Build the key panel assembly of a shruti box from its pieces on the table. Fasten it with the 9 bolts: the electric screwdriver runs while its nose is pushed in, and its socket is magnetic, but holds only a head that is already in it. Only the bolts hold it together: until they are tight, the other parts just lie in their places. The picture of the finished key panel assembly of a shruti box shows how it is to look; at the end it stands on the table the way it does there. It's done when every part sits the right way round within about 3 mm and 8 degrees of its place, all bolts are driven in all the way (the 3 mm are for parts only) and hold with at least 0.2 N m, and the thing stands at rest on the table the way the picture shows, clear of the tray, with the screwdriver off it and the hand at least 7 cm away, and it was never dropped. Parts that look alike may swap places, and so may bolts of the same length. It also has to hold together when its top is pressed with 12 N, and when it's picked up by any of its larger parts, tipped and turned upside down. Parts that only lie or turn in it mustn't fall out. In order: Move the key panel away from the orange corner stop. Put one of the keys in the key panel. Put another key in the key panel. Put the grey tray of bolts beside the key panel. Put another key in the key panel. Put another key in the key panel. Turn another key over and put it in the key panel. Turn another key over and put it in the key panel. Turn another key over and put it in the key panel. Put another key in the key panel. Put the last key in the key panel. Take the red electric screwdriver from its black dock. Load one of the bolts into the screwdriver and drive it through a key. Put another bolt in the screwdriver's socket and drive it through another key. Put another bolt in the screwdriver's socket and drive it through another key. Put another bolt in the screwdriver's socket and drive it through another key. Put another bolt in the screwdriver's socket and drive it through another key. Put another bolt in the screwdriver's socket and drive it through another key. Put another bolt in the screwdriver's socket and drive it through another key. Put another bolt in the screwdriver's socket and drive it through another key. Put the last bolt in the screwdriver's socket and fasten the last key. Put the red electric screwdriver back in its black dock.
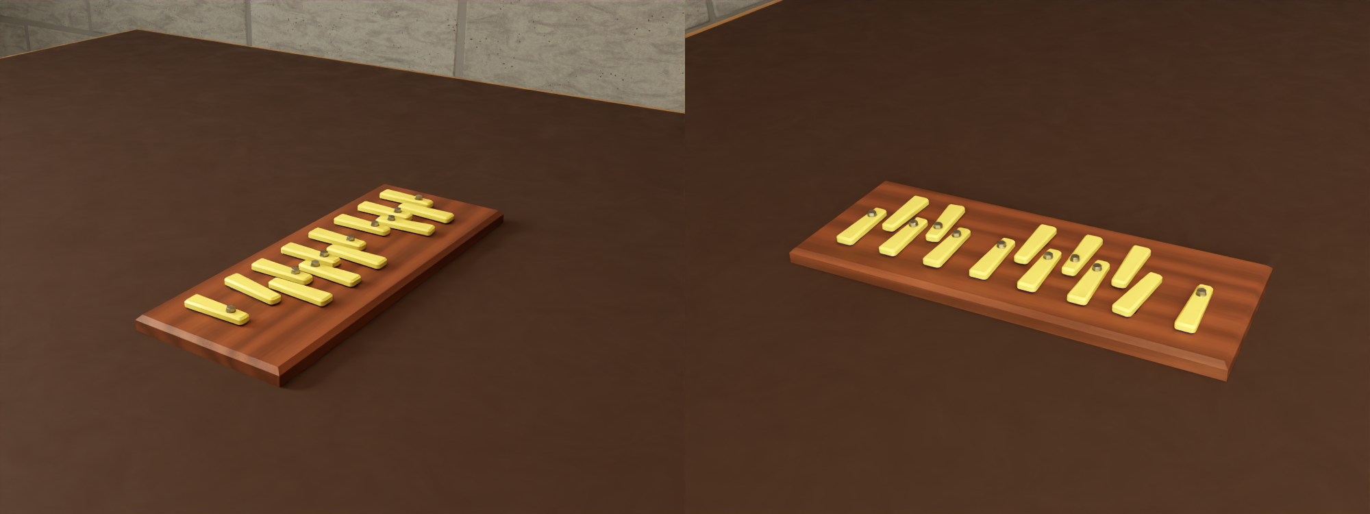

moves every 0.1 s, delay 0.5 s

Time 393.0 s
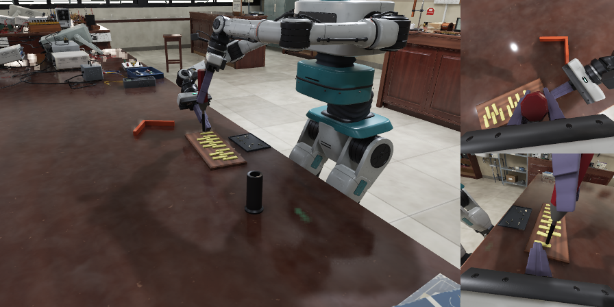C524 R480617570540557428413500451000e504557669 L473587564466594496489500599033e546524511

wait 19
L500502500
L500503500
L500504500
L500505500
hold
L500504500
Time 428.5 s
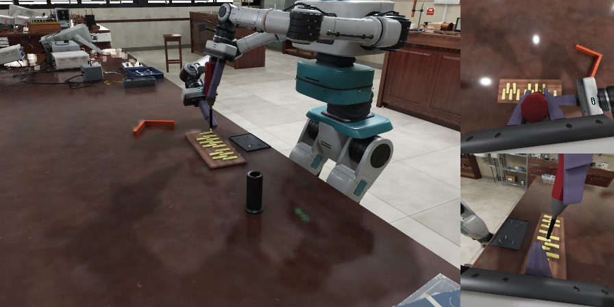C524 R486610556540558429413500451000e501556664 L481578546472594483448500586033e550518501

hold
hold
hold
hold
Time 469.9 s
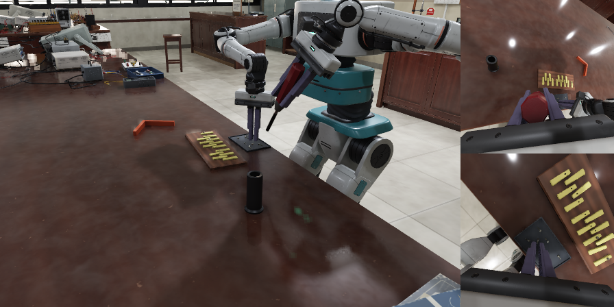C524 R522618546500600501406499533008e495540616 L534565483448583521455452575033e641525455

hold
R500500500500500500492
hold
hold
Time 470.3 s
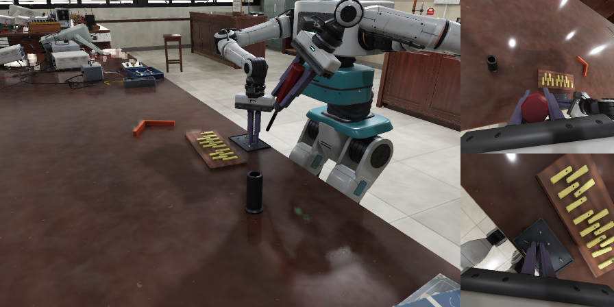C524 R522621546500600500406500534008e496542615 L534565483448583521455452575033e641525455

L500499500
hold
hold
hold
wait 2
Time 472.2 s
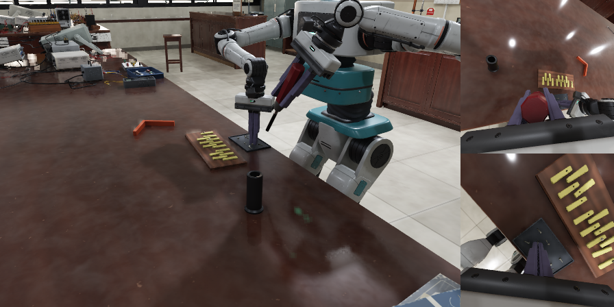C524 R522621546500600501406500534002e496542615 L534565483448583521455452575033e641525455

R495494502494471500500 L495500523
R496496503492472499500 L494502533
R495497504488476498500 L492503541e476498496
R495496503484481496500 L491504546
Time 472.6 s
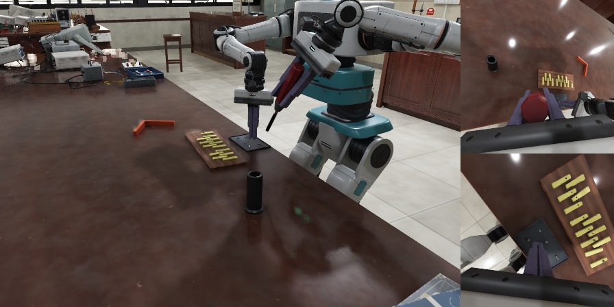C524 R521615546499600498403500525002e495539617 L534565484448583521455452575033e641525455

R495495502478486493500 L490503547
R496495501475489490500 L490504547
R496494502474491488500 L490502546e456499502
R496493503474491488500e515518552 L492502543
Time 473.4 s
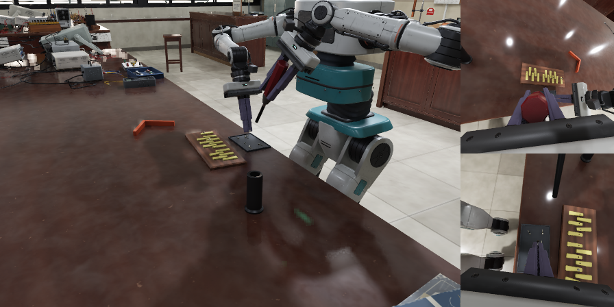C524 R517611548516591461408500461002e493541648 L527568513448583520455453575033e619526453

R500499500496499498500 L496512508
L497509505
hold
L500500501
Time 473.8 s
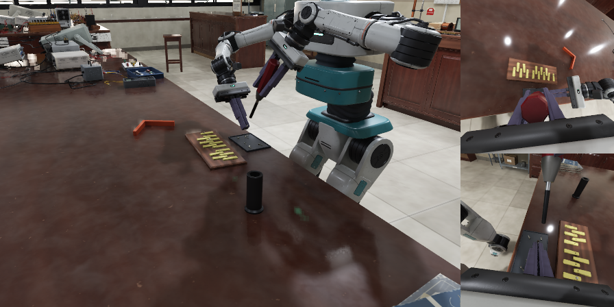C524 R515607549536569437413500451002e499549666 L523570529448583520455453576033e602526455

hold
hold
hold
hold
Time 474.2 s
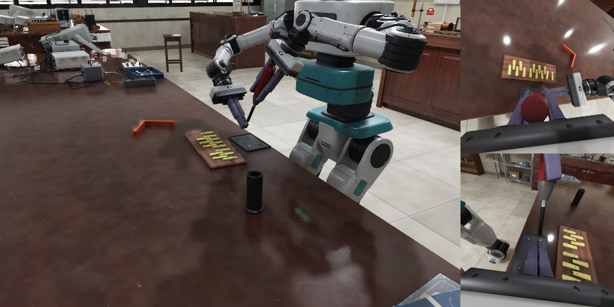C524 R514607550540562433414500448002e501552668 L521575533448583521455452575033e597528457

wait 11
L500501502
L500503504
R500499501 L500503504
L500502503
R500499500 L500501502500499500500
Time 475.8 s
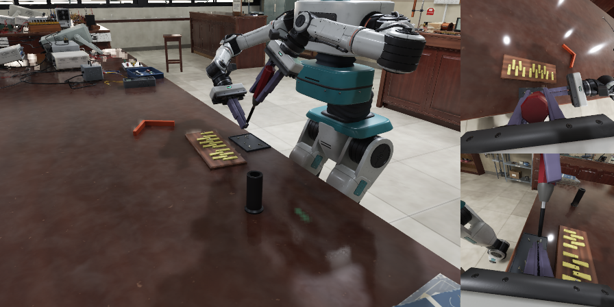C524 R514607550540562433414500448002e501552668 L521575534448583521455452575033e597528457

L499501501
hold
hold
L500500501
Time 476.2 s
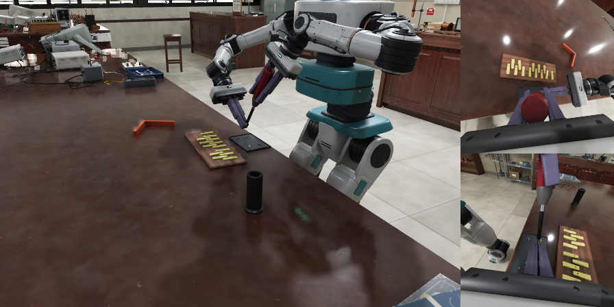C524 R514607550540562433414500448002e501552668 L521576535448583521455452575033e596529457

hold
hold
L500500501
hold
hold
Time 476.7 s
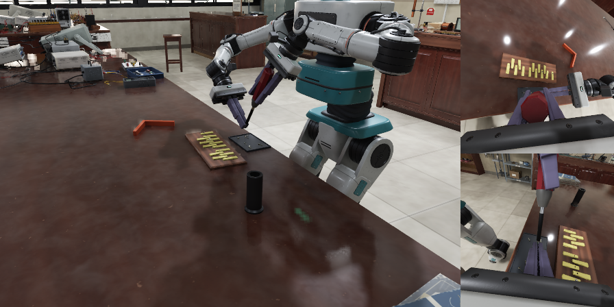C524 R514607550540562433414500448002e501552668 L521577535448583520454452575033e595530458

hold
hold
hold
hold
hold
hold
hold
hold
hold
hold
hold
hold
L500499501
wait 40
L500501501
L500502502
L499503502
L498503502
L498504502
L499504503
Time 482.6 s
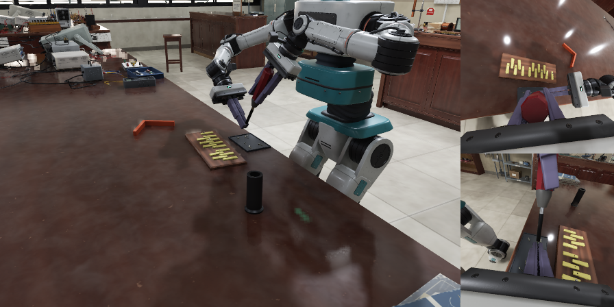C524 R514607550540562433414500448002e501552668 L521577536448583520454453575033e594530458

hold
hold
hold
hold
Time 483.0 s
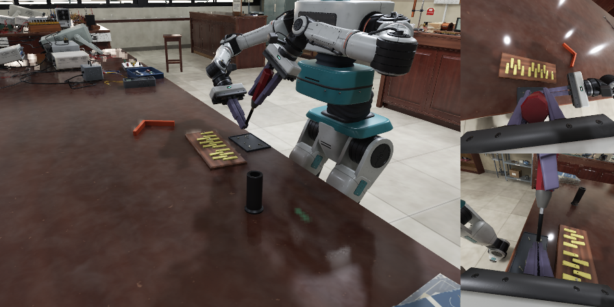C524 R514607550540563433414500449002e501552668 L520578536448583520454453575033e594530458

L500500501
L501499500
L501498499
L501497499
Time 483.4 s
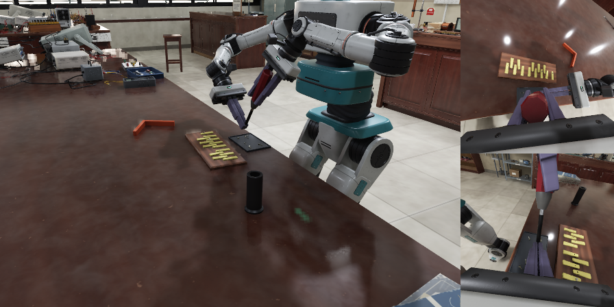C524 R514607550540563433414500448001e501551668 L520579537447583520454453575033e593531458

hold
hold
hold
hold
hold
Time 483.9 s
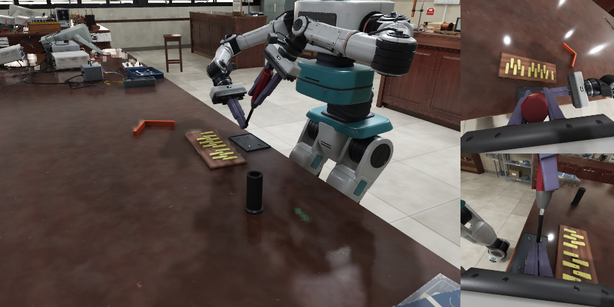C524 R514607550540563433414500448001e501551668 L520578536448583520454453575033e594530458

hold
hold
hold
hold
hold
hold
R500501500500500500514
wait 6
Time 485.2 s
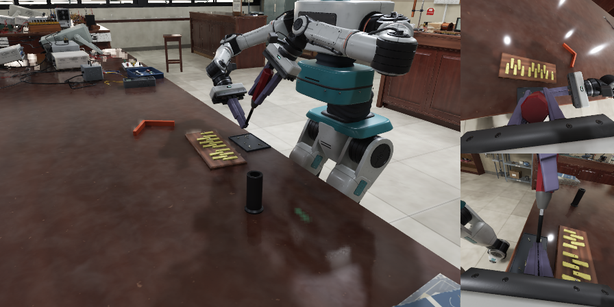C524 R514607550540562433414500448001e501552668 L520578536448583520454453575033e594530458

hold
hold
hold
hold
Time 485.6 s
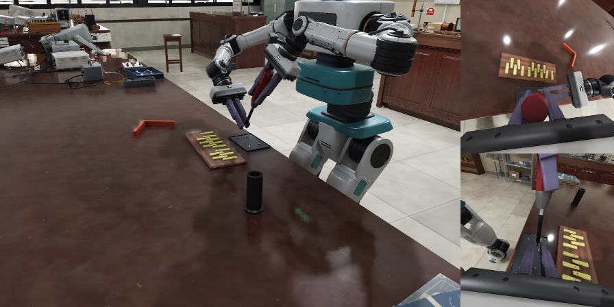C524 R514607550540562433414500448015e501552668 L520578536448583520454452575033e594530458

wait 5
L501498500
R499498501 L502495498
R498496503 L502490496
R496495505 L494489496497500498500
R493496505499500500496 L484490497494500496500
R486499505 L471496503491500494500
R480502505499501499494 L461502507489500493500e448484530
R473503505499501499500 L456503510488500492500
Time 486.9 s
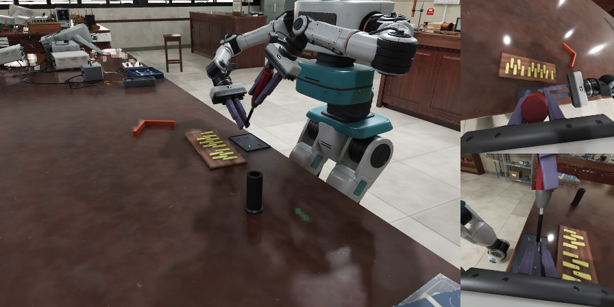C524 R514607550540562433414500448015e501552668 L521577536448583520454452575033e594530458

R468504504498501499494 L456502509487501492500
R466505505 L456503509487501492500
R466504506499501500495 L456502509487500493500
R471504505498501500500 L463503508489500494500
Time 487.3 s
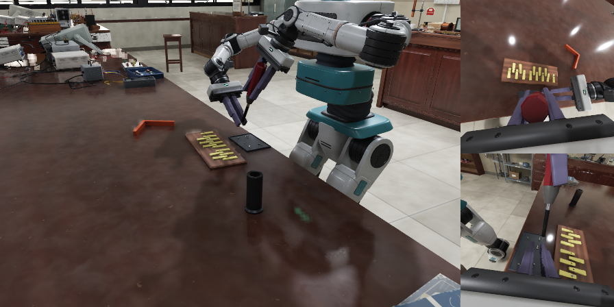C524 R512605552540562432414500448015e502551669 L516574535451586515452459578033e585525462

R476505503 L470505505491500495500
R484508502500501500500 L481509502494500498500
R491510501500501500500 L490512501
R496511501 L496513500
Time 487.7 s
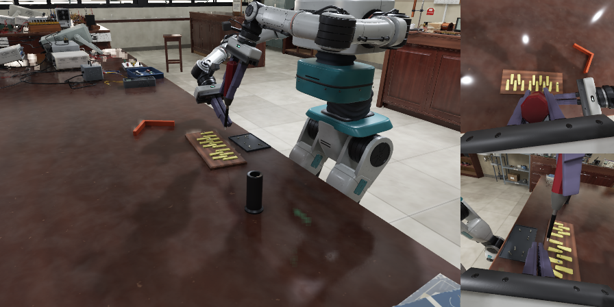C524 R497607554541559431414500449004e502552667 L495576539465594497449484584033e562519481

R498509500 L499512500
R500506500 L500507501
hold
hold
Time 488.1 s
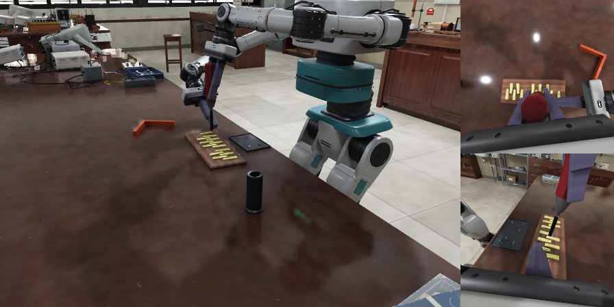C524 R487609556540558429413500450000e501554664 L482579541474595484448500585033e551517498

hold
hold
L500499500500500499500
hold
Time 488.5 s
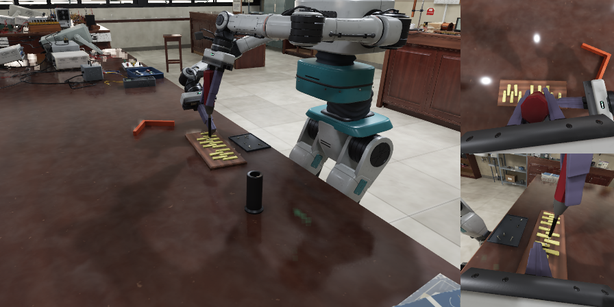C524 R486613556540558429413500451000e501556663 L481584541473595483448500585033e551520498

hold
hold
hold
hold
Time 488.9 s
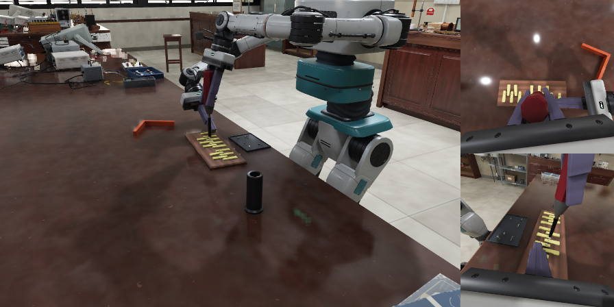C524 R486613556540558429413500451000e501555663 L481584542473595483448500585033e551519499

hold
hold
hold
hold
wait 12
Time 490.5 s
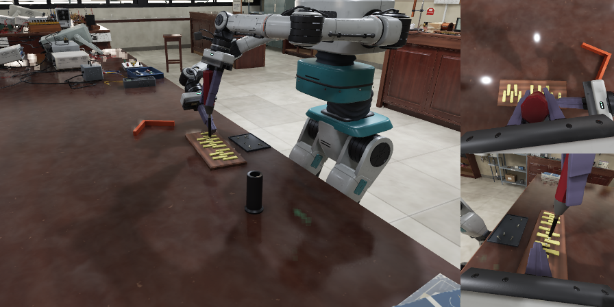C524 R486613556540558429413500451000e501555663 L481584541474595483448500585033e551520499

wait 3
R500502500
R500504500 L500499501
R501505500 L500500501
R500504500 L500502501
R500503500 L500502500
L500501500
L500501500
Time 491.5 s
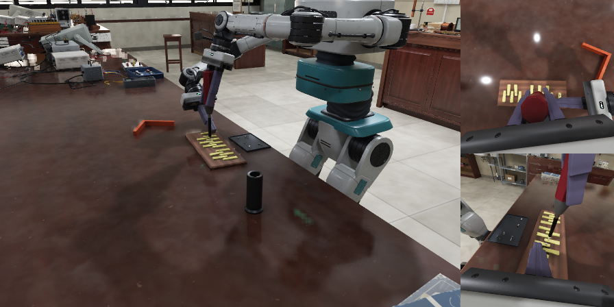C524 R486614556540558429413500451000e501556663 L481584542473595483448500585033e551520499

hold
L500500501
hold
hold
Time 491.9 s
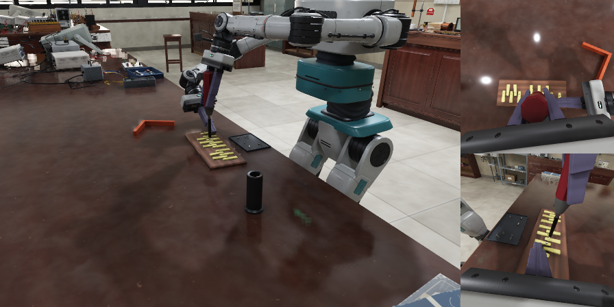C524 R486615556540558429413500451000e502556662 L481585542473595483448500585033e550520499

hold
hold
hold
hold
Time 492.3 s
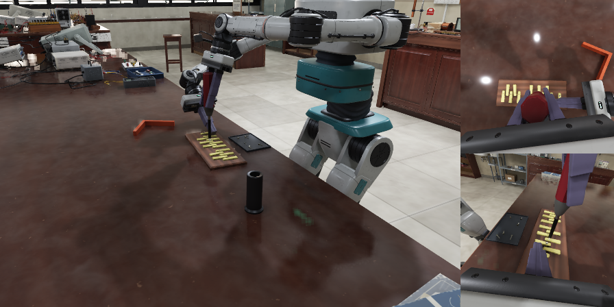C524 R486615556540558429413500451000e502556662 L480586542473595483448500585033e550520499

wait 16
L501500500
hold
L501501500
hold
L500501500
L500501500
L500501500
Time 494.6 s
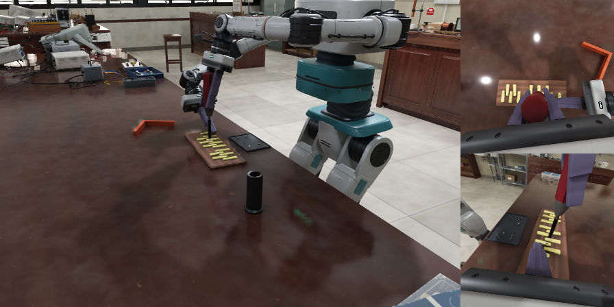C524 R486615556540558429413500451000e502556662 L481586542473595483448500585033e550520499

L500501500
hold
hold
hold
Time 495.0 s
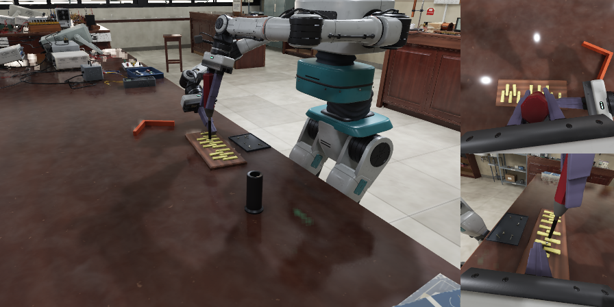C524 R486615556540558429413500451000e502556662 L481587542473595483448500585033e550521499

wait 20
L500500500
L500502500
L500503500
L500504501
L500504500
L500504500
L500504500
L500504500
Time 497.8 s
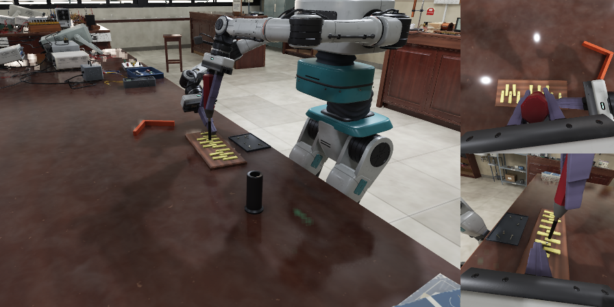C524 R486615556540558429413500451000e502556662 L481587542473595483448500585033e550521499

hold
L500504500
hold
hold
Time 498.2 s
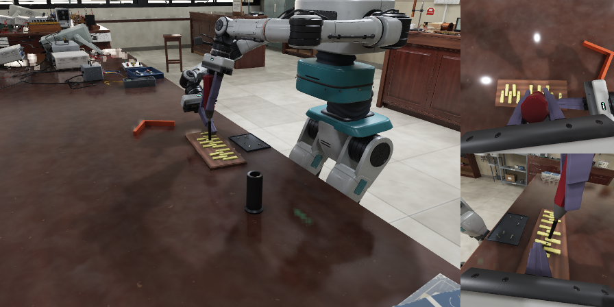C524 R486615556540558429413500451000e502556662 L481588542473595483448500585033e550522499

hold
hold
hold
hold
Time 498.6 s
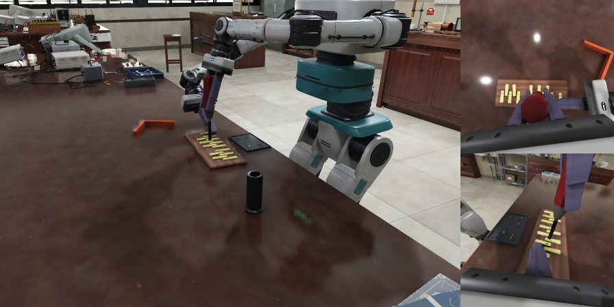C524 R486615556540558429413500451000e502556662 L481588542473595483448500585033e550522499

hold
L500504500
hold
hold
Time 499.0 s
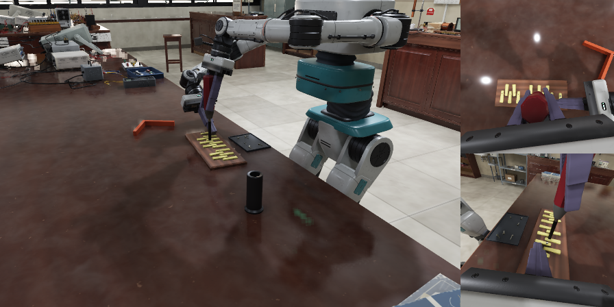C524 R486615556540558429413500451000e502556662 L481588542473595483448500585033e550522499

hold
L500504500
hold
hold
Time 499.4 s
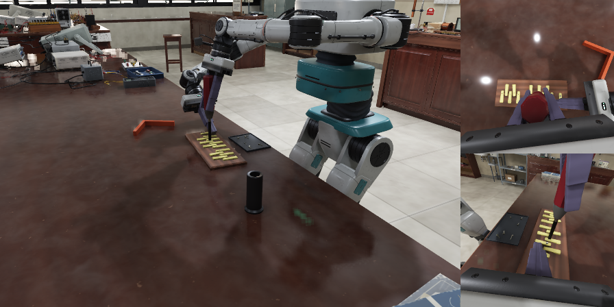C524 R486615556540558429413500451000e502556662 L481588542473595483448500585033e550522499

hold
hold
L500504500
hold
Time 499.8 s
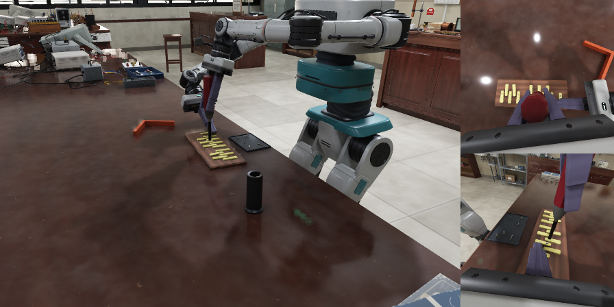C524 R486615556540558429413500451000e502556662 L481589542473595483448500585033e550522499

hold
hold
hold
hold
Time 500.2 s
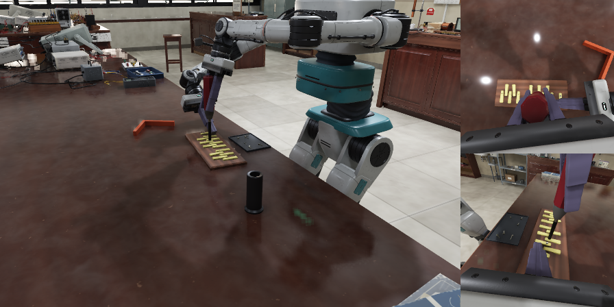C524 R486615556540558429413500451000e502556662 L481589542473595483448500585033e550522499

hold
hold
hold
L500504500
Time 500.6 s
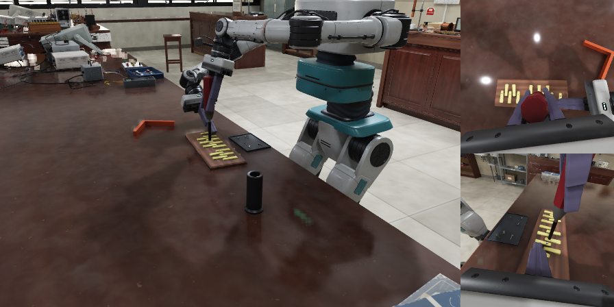C524 R486615556540558429413500451000e502556662 L481589542473595483448500585033e550522499

hold
hold
hold
hold
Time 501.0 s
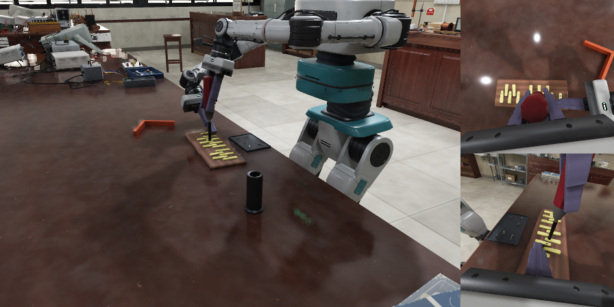C524 R486615556540558429413500451000e502556662 L481589542473595483448500585033e550522499

hold
L500504500
hold
hold
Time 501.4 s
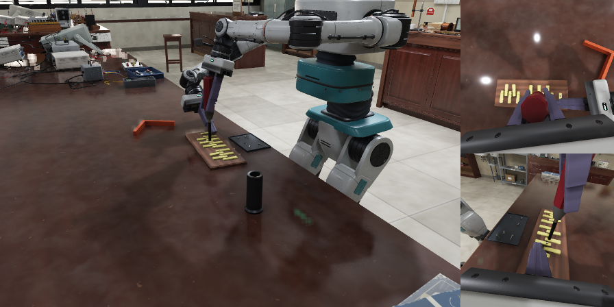C524 R486615556540558429413500451000e502556662 L481589542473595483448500585033e550522499

hold
hold
hold
hold
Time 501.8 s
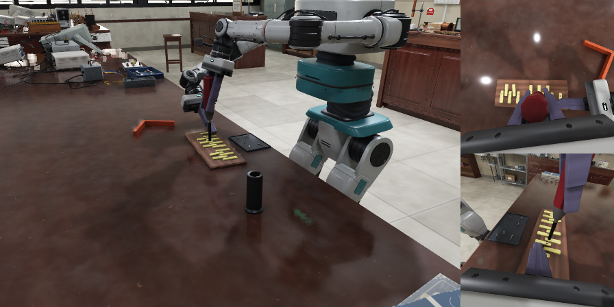C524 R486615556540558429413500451000e502556662 L481589542473595483448500585033e550522499

hold
hold
hold
hold
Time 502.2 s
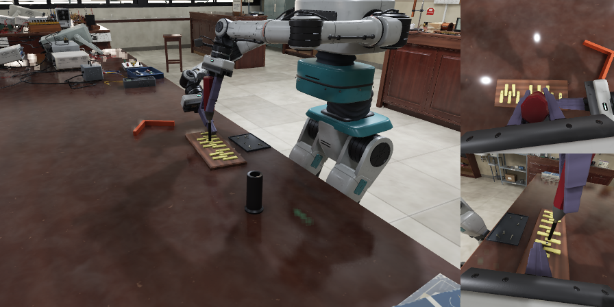C524 R486615556540558429413500451000e502556662 L481589542473595483448500585033e550522499

L500503500500502500500
L500503500
hold
hold
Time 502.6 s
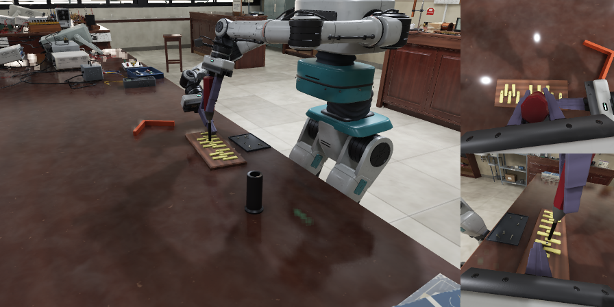C524 R486615556540558429413500451000e502556662 L481589542473595483448500585033e550522499

hold
hold
hold
hold
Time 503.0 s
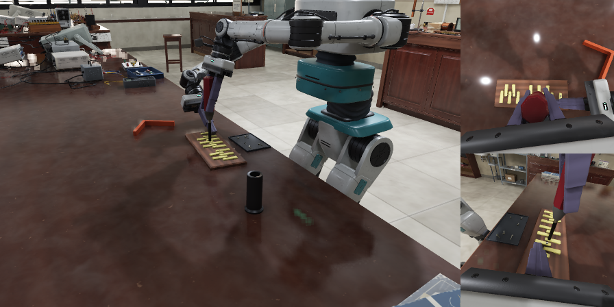C524 R486615556540558429413500451000e502556662 L481589542473595483448500586033e550522499

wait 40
L500502500
L500499500
L500496500
L500493500
L500488500
L501478499
